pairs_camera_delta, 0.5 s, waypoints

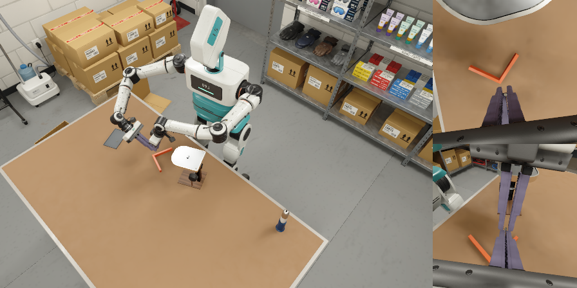R -375 22 1851, 69 64 32, -41 72 -56, 2. L -350 22 1833, -27 49 83, -41 72 -56, 11. Base. Camera 1615, 0 -61 -79

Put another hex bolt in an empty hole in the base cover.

R: position x=+0 y=+0 z=+1 rotation rx=+0.1 ry=+0.0 rz=+0.1 grip=-2 | L: position x=+0 y=-1 z=-1
